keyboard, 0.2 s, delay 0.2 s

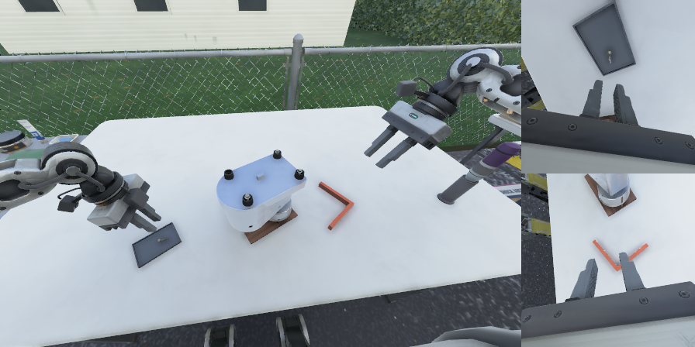R 284 274 330, -49 87 -12, -23 0 97, 34. L -272 397 221, 23 97 1, 0 -1 100, 19. Base. Head -7 45. Camera 497, 0 71 71, 100 0 0

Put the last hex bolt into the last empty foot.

L> a8 f15 s1 q7 l2
